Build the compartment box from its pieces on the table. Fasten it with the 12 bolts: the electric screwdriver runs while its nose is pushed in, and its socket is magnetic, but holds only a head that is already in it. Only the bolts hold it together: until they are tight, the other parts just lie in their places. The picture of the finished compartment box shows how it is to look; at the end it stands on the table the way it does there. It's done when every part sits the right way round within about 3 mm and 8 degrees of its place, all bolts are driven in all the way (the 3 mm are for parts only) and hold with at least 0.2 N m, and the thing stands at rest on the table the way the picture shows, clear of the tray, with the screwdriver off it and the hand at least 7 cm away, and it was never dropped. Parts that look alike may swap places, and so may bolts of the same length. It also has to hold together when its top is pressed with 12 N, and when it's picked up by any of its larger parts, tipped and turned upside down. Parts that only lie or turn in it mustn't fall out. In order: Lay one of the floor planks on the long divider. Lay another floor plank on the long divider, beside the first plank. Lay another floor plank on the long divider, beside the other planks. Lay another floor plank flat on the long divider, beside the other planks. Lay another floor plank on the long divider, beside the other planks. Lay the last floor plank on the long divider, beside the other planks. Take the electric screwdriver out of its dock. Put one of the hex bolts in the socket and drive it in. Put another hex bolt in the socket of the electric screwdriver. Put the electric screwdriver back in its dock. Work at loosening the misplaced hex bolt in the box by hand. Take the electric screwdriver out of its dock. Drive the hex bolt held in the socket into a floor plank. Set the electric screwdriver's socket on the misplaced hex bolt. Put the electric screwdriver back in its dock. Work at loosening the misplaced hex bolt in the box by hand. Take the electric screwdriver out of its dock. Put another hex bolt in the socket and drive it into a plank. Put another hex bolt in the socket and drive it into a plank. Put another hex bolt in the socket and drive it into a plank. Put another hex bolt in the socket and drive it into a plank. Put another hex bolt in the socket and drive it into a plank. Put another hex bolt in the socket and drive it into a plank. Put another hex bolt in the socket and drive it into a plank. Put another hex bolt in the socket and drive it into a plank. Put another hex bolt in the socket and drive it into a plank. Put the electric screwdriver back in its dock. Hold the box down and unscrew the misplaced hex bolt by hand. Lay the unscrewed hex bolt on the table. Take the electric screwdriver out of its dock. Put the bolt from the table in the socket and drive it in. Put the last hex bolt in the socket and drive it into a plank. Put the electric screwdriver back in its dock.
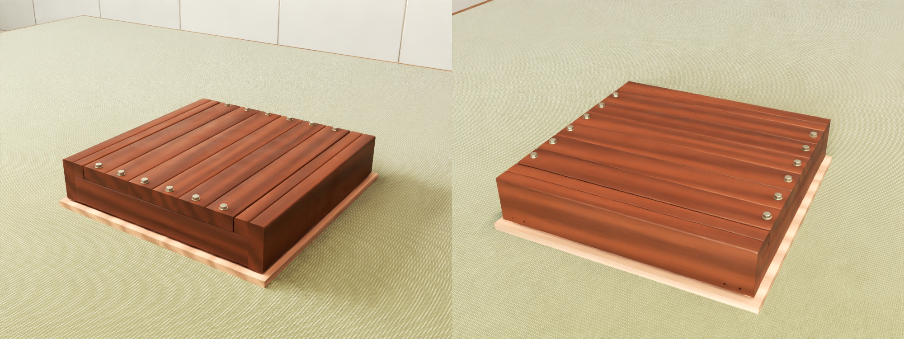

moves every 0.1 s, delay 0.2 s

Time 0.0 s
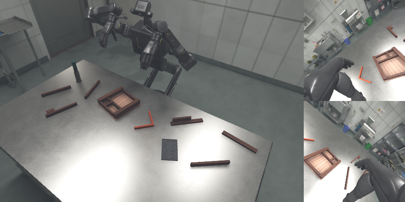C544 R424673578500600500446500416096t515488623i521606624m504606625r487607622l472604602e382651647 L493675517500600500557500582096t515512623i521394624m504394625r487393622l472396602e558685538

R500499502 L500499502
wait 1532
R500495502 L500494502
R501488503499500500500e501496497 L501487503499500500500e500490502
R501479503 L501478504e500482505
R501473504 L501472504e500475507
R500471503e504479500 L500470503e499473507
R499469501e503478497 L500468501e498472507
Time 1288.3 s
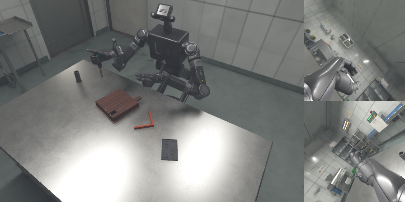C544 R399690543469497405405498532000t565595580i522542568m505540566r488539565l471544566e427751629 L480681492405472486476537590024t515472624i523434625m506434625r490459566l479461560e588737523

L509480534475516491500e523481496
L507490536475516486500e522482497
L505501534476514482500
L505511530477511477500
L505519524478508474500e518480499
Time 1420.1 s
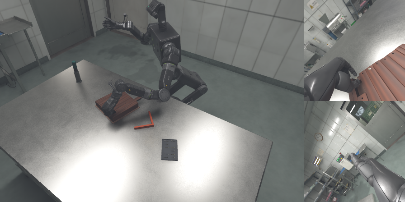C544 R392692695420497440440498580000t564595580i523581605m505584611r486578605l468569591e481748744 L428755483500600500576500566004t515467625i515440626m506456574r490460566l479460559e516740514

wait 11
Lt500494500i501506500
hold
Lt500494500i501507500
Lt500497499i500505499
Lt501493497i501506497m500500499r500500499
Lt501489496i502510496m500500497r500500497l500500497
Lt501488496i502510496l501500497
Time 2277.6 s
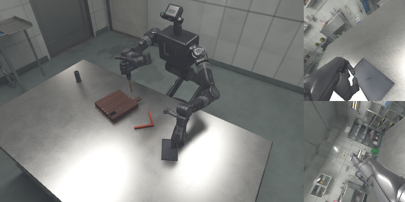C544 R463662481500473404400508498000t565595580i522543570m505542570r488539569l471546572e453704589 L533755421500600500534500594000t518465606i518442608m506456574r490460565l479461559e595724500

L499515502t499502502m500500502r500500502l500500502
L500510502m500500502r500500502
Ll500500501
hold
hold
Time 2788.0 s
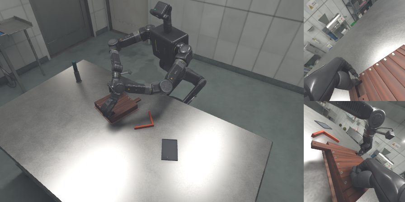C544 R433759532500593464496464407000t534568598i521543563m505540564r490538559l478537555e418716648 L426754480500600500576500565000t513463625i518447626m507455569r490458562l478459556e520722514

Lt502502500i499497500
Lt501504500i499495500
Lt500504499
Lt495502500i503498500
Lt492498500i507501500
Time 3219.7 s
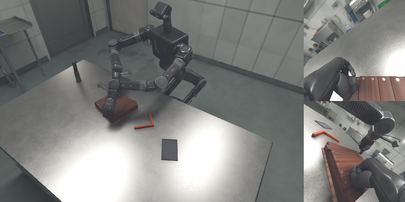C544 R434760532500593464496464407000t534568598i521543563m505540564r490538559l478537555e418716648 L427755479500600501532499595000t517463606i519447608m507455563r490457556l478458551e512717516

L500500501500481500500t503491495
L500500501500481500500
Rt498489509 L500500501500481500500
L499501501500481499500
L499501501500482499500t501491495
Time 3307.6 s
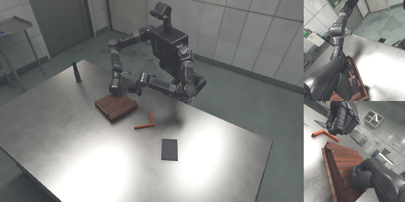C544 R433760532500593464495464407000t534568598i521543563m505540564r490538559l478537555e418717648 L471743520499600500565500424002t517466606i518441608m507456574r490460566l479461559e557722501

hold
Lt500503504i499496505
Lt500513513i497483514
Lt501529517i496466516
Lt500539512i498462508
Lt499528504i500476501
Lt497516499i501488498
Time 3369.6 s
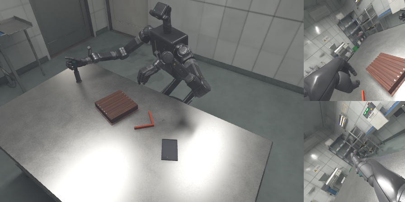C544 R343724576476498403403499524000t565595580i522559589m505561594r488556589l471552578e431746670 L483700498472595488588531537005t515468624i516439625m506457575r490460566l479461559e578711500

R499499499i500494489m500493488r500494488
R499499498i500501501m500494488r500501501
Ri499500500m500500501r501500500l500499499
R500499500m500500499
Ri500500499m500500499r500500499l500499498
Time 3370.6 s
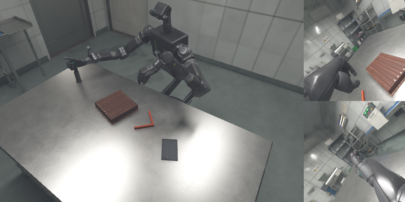C544 R343724575476498403403499524000t565595580i522552577m505550577r488549576l470552578e430746669 L483700498472595488588531537005t515468624i516439625m506457575r490460566l479461559e578711500

hold
Ri500499498m500499497r500499498
Rl500499499
R501498501i500499497r500499498
R501494501
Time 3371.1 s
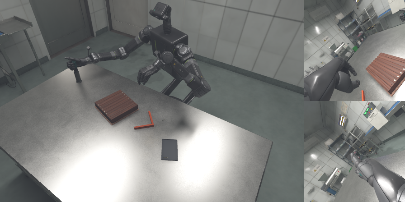C544 R343724575476498403403498524000t565595580i522551576m505549576r488548575l470552577e430746669 L483700498472595488588531537005t515468624i516439625m506457575r490460566l479461559e578711500

R501487500r500499498
R502476500
R502466501m500500497r500499498
R502459502
R501454503
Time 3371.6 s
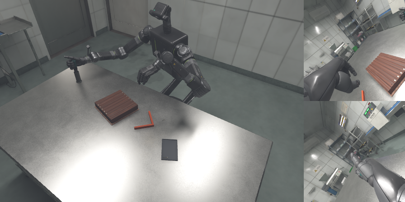C544 R343721574476498403403499524000t565595580i522550575m505548575r488547575l470551576e429744669 L483700498472595488588531537005t515468624i516439625m506457575r490460566l479461559e578711500

R501453502501500500500m500500497r500499497
R500458500e485476500
R501467499l501499499
R500479501m500500497
R501488501
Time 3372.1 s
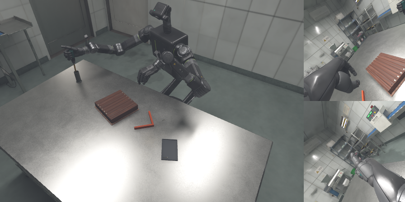C544 R343698575476498403403499524000t565595580i522550575m505548575r488546574l470551576e423735669 L483700498472595488588531537005t515468624i516439625m506457575r490460566l479461559e578711500

Rl500499499
hold
hold
Ri500499497m500500497
hold
hold
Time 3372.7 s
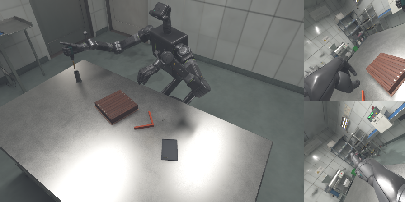C544 R343693575476498403403499524000t565595580i522550575m505548575r488546574l471549575e421732669 L483700498472595488588531537005t515468624i516439625m506457575r490460566l479461559e578711500

hold
Rm500500497
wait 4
Lt500504501i499494501
Lt500517503i499480503
Lt500531501i499467501
Lt500536498i500467498
Lt500528496i501476496
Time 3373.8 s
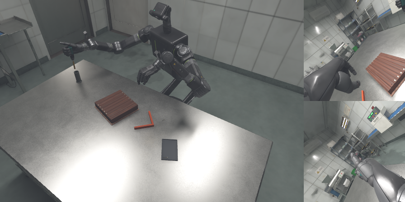C544 R343693575476498403403499524000t565595580i522549575m505547574r488545574l471549575e421732669 L483700498472595488588531537015t515473626i515431627m506457575r490460566l479461559e578711500

hold
hold
hold
hold
hold
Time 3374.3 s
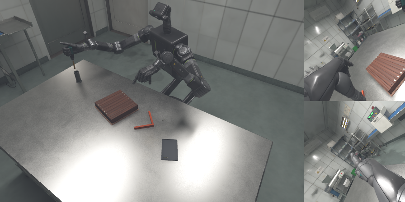C544 R343693575476498403403499524000t565595580i522549575m505547574r488545574l471549575e421732669 L483700498472595488588531537070t515512623i515397624m506457575r490460566l479461559e578711500

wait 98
L501499501t500499500i499502500
R506497503501502499500 L505503499500502499500t500493501i499507501
R512496506501504499500 L509509495500506498500t500488501i500511500
R517494508500505500500 L514514492500510497500t500487500i500507499
R519494509500505500500 L517518490500512496500t500488494i500505497
R520494509500506499500 L520523488500514495500t500488488i500507490
R521494509501507499500e506509500 L521527486499516494500t501488484i501511482
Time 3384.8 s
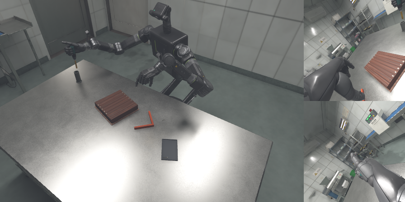C544 R347692577472498404404499528000t565595580i522549574m505547574r488545574l471549575e423735669 L486703497474596490591528530052t515500624i515409626m506457575r490460566l479461559e584711502

R523493510501507499500l500499499 L522527485499518494500t501490488i501510485
R524492511500508499500 L522526486500518494500t501488493i501509492e517495508
R525492512500508499500 L522526486500517494500t501490498i501510499
R526493513500508499500m500500497 L522527486500517494500t501489499i501512500
R526493513501508499500e502506498 L523527486499518493500t501493500i502512500
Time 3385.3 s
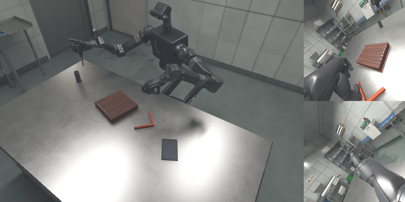C544 R357689582460499408408501540000t565595580i522549574m505547574r488545574l471549575e426740669 L497717489482598496598518502026t516481607i516424608m506457575r490460566l479461559e599706507

R526493513501508499500 L523526486499518493500i501505500
R525493513501508499500 L523527487499518493500t500497500i500505500
R523495512500507499500 L522527488499517494500t500497500i500501500
R521497510500506499500e502502496 L519528489499515494500t500500499i501507498m500500499r500500499l500500499
R518499509500506499500 L516527490500513495500t501494496i502511494m500500497r500500497l500500497
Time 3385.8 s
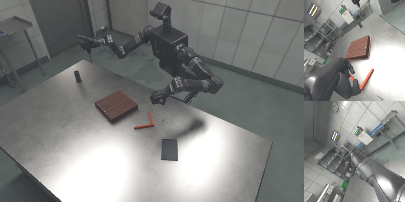C544 R370686589447500415415502553000t565595580i522549574m505547574r488545574l471549575e428743667 L509732482492600499596507472007t518470606i518438608m506457574r490460566l479461559e600710508

R515501508501505499500 L512528492500510496500t501490494i502513493m500500497l501500497
R512503507501504499500 L509530495499507497500t501492497i501506497m500500497r500500497
R508505505500503499500 L506531499t499502502i498491505m500500502r500500502l500500502
R506506503 L503531501t499504503m500500502r500500502l499500503
R504506502 L501528501500500500500t499504503m500500502
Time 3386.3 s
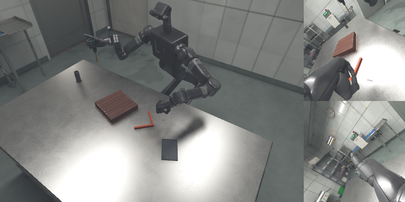C544 R378687593439501421421503561000t565595580i522549574m505547574r488545574l471549575e430745665 L516747477500600500588500452000t518462602i520449603m506457571r490460563l480461556e597716508

R502505502501500500500 L499525501m500500502r500500502
R501505502 L499518501
R500504502 L500511501r500500501
L501505501
L501501501
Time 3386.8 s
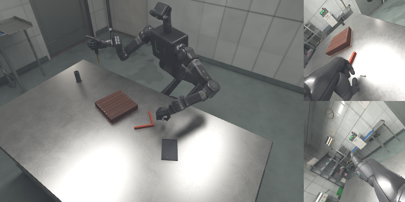C544 R380690594438501422422503562000t565595580i522549574m505547574r488545574l471549575e432748666 L517761477500600500587500451002t517465606i518440608m506457574r490460566l479461559e597721510

hold
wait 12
L501500504
L504503509499502500500
L505506512499503500500
L503508509
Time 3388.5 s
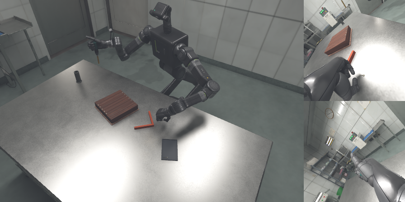C544 R380691594438501422422503562000t565595580i522549574m505547574r488545574l471549575e432748667 L517764477500600500587500451003t517466606i518440608m506457575r490460566l479461559e597721510

L501509504
L500507501
L500505501
L500502501
L501501501
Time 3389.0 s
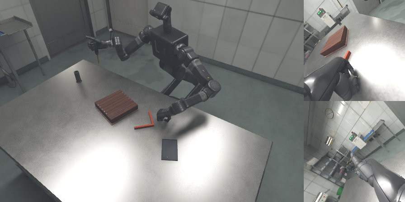C544 R380691594438501422422503562000t565595580i522549574m505547574r488545574l471549575e432748667 L518768480500600499586499449003t517466606i518440608m506457575r490460566l479461559e599722512

L501500501
L500500501
hold
hold
hold
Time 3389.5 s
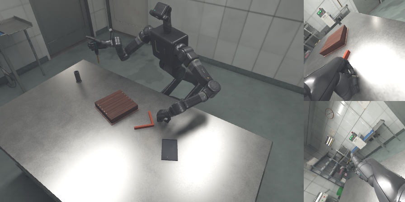C544 R380691594438501422422503562000t565595580i522549574m505547574r488545574l471549575e432748667 L518769480500600499586500449002t517466606i518440608m506457575r490460566l479461559e599723512

hold
Le497509502
Re498498501 Lt500495500i500505500
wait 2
Li500505500
hold
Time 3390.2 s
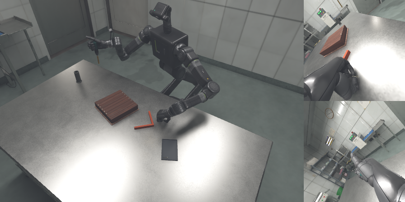C544 R380691594438501422422503562000t565595580i522549574m505547574r488545574l471549575e432748667 L518769480500600499586500449000t517462606i519444608m506457575r490460566l479461559e599725513

Lt500497500i500504500
Lt500501500i500501500
L501500501t501498498i501502498m500500499r500500499l500500499
Lt501496497i501505497m500500497r500500497l501500497
Lt501494497i501505497
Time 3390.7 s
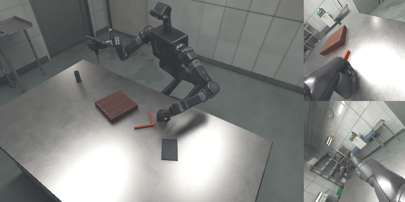C544 R380691594438501422422503562000t565595580i522549574m505547574r488545574l471549575e432748667 L518769480500600499586500449000t517461607i519447608m506457575r490460566l479461559e599725513

Lm500500497r500500497l501499497
Lm500500497r500500497
Lm500500497r500500497l500500498
Lm500500497r500500497l500500498
L500497501t501496498m500500497r500500497l500500498
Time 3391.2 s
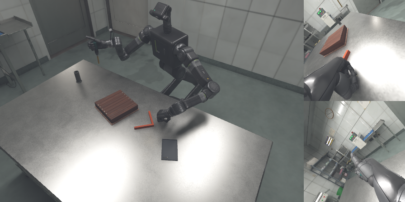C544 R380691594438501422422503562000t565595580i522549574m505547574r488545574l471549575e432748667 L518769480500600499586500449000t518461606i519447607m507457570r490460562l479460555e599725513

L501494501t500496498m500500497l500499498
L501491501i500504498m500500497r500499498l500499498
L500490501t500497498m500500497
L500492502m500499498l500499499
Lt500497499i501503498r499499499
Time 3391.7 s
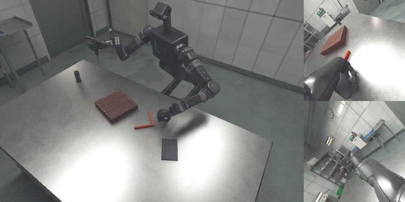C544 R380691594438501422422503562000t565595580i522549574m505547574r488545574l471549575e432748667 L519768480500600499586499449000t518461606i519448607m507457565r490460558l479460552e599724512

hold
Lm500499500r499498499
hold
L500499501r500499500
hold
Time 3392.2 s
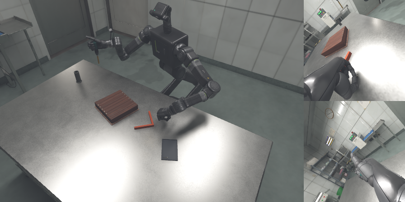C544 R380691594438501422422503562000t565595580i522549574m505547574r488545574l471549575e432748667 L518766480500600499586499449000t518460606i520448608m507456563r490458557l479459551e599723512

hold
hold
Ll500500501
Lm500500501
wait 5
R501499501 L500498501
R505497496500498500500 L500491500
R510495490500495500500 L500482500
R514492485500493501500e498497494 L501474500
R516491483501491501500 L501470501
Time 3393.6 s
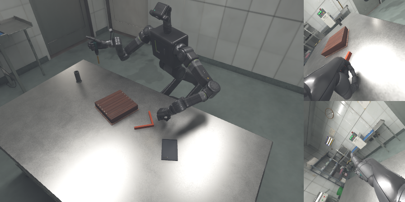C544 R381691593439501421421503561000t565595580i522549574m505547574r488545574l471549575e432748667 L518765480500600499586499449000t518460606i520448608m507455564r490457557l478458552e599723512

R517491480501490502500 L499468502501500500500
R519491478501489502500 L496469503503500499500
R521491476500488502500e497496491 L491472505506499499500
R523490475500487502500 L486477507508499499500
R523489474501487502500 L480483510511498499500
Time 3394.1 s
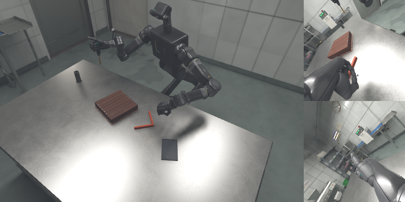C544 R389687583452500412412500548000t565595580i522549574m505547574r488545574l471549575e432747662 L518751480501600501586500449000t518460606i520448608m507455564r490457557l478458552e598718509

R523488475501487502500e496493488 L475487512514498499500
R523488476501487502500 L472490512516497498500
R523489478501486502500 L470491513516497498500
R524489479501486502500m500500497e496494491 L470492513516497498500
R524489480500487502500 L471492513516497499500
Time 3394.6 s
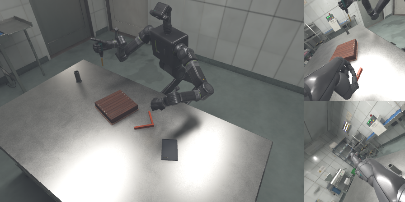C544 R402682569473499404404497527000t565595580i522549574m505547574r488545574l471549575e430744656 L507743485502597522588509453000t518460606i520448608m507455564r490457557l478458552e584723505

R524489479500487503500e496492490 L471493513516497499500
R524490478501487503500 L471493512516497498500
R523489478501487502500 L471493512516497498500
R524488478501487502500e496490489 L471493513516497498500
R524489479500487502500 L471494513516497499500
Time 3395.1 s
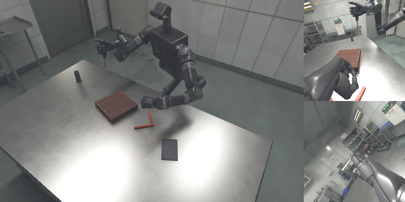C544 R415678556496499400400492504000t565595580i522549574m505547574r488545573l471549575e429740651 L491740492503587550591519462000t518460606i520448608m507455564r490457557l478458552e567727504

R524490480501486503500 L471493514516496499500
R523490481501486503500 L471493514516496498500
R523490481501487503500e495488490 L471493514516497498500
R523490481500487502500 L471494514516497499500
R523490481501487502500 L470494514516497499500
